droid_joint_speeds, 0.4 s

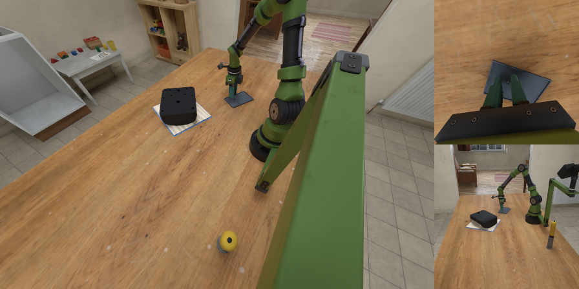R joints 52 28 17 115 -27 48 141, 291 -232 37, -4 0 -100, 1 -100 0, 22. Camera 16 436 537, 29 -51 -81, -87 -49 0

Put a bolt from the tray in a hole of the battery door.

[-0.02, 0.03, -0.02, 0.01, 0.00, -0.05, 0.04, 0.77]
